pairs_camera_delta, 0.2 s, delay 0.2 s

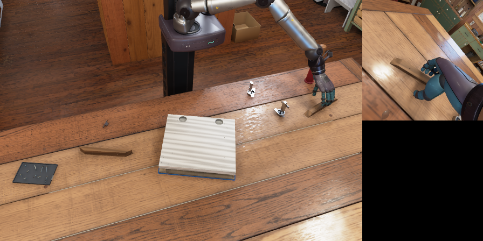R 678 -109 1534, -1 68 73, 56 61 -56, 62, tips 15 9 125, 21 85 125, 4 85 125, -13 85 122, -28 88 109. Base. Camera 1087, 1 -68 -74

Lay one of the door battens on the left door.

position x=+3 y=+11 z=-12 rotation rx=+0.1 ry=+0.0 rz=+0.1 thumb thumb_x=+0 thumb_y=+0 thumb_z=+0 index index_x=+0 index_y=+0 index_z=+0 middle middle_x=+0 middle_y=+0 middle_z=+0 ring ring_x=+0 ring_y=+0 ring_z=+0 little little_x=+0 little_y=-1 little_z=+0 | base forward=+0 left=+0 turn_left=+0.0
